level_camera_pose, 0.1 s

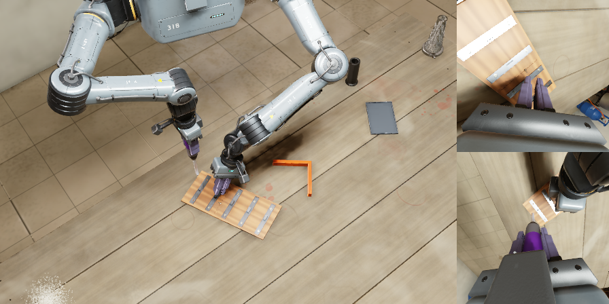R -208 1340 981, 1 100 0, 54 0 -84, 34. L -133 1492 911, -35 90 -26, -89 -41 -22, 11. Base. Camera 1563, -6 81 58, 100 7 0
R448835495501600500554500416034 L467873478465590474411459478011 B500500500

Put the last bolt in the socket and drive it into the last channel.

R446836500501600500525500403000 L467873476477596483419472448011
